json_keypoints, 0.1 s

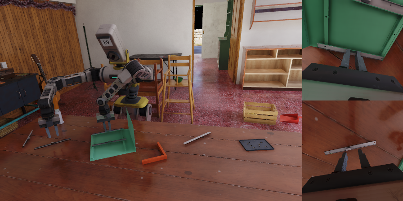R 545 -251 822, 1 0 -100, -70 72 0, 34. L 372 26 790, 0 1 -100, 53 -85 0, 17. Base. Camera 1329 667 1417, -88 -30 -37, -30 95 -6
{"right": {"points": [544.3, -251.1, 942.1, 564.0, -270.2, 822.2, 526.6, -231.6, 821.9]}, "left": {"points": [372.2, 25.3, 910.1, 382.1, 10.5, 790.0, 362.5, 41.6, 790.2]}, "base": [0.0, 0.0, 0.000]}

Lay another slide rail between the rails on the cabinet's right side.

{"right": {"points": [544.3, -251.2, 942.0, 563.9, -270.3, 822.2, 526.6, -231.7, 821.9]}, "left": {"points": [373.2, 25.7, 907.1, 378.6, 17.8, 787.1, 367.8, 34.9, 787.2]}}
